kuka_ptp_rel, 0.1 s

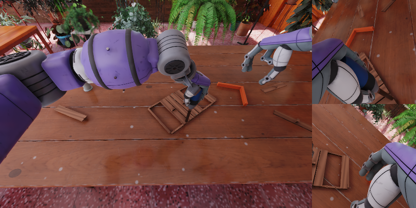R joints 79 71 -23 120 74 -86 26, 485 -300 253, 0 0 -100, 98 21 0, 48, tips 15 15 124, 24 78 125, 6 78 125, -10 40 66. L joints 112 15 -83 103 65 -64 29, 469 -133 150, 1 1 -100, -50 87 0, 27, tips 15 -26 124, 22 -69 125, 4 -67 124, -12 -64 122. Torso joints 361. Base. Head -1 50. Camera 183 -1 476, 64 -1 -77, -1 -100 0

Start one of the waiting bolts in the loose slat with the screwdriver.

R: GRIP(47.4)
L: PTP_REL {A1 -0.12, A2 -0.03, A3 -0.07, A4 -0.11, A5 -0.11, A6 0.10, A7 -0.05}
L: GRIP(11.8)
